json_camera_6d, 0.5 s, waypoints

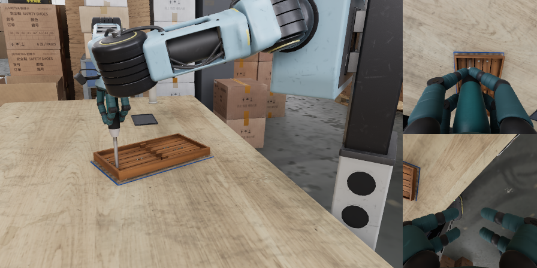R 141 -289 1269, -1 95 32, 50 -27 82, 30, tips 19 -23 109, 19 23 109, -19 23 109, -19 -23 109. L -230 -41 881, -1 95 32, -63 -25 74, 0, tips 21 5 129, 19 -9 131, -19 -3 129, -19 8 131. Base. Camera 411, 2 -95 -32
{"right": {"position": [0.141, -0.289, 1.269], "rotation": [-0.867, -0.173, 0.467, 0.498, -0.274, 0.823], "gripper": 0.030, "thumb": [0.019, -0.023, 0.109], "index": [0.019, 0.023, 0.109], "middle": [-0.019, 0.023, 0.109], "ring": [-0.019, -0.023, 0.109]}, "left": {"position": [-0.230, -0.041, 0.881], "rotation": [-0.780, 0.192, -0.596, -0.626, -0.252, 0.738], "gripper": 0.000, "thumb": [0.021, 0.005, 0.129], "index": [0.019, -0.009, 0.131], "middle": [-0.019, -0.003, 0.129], "ring": [-0.019, 0.008, 0.131]}, "base": [0.000, 0.000, 0.000]}

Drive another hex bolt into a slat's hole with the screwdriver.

{"right": {"position": [0.141, -0.289, 1.269], "rotation": [-0.867, -0.173, 0.467, 0.498, -0.273, 0.823], "gripper": 0.030, "thumb": [0.019, -0.023, 0.109], "index": [0.019, 0.023, 0.109], "middle": [-0.019, 0.023, 0.109], "ring": [-0.019, -0.023, 0.109]}, "left": {"position": [-0.231, -0.049, 0.878], "rotation": [-0.780, 0.193, -0.595, -0.625, -0.253, 0.738], "gripper": 0.000, "thumb": [0.018, -0.001, 0.126], "index": [0.019, 0.008, 0.122], "middle": [-0.019, 0.008, 0.122], "ring": [-0.019, -0.009, 0.122]}, "base": [0.000, 0.000, 0.000]}
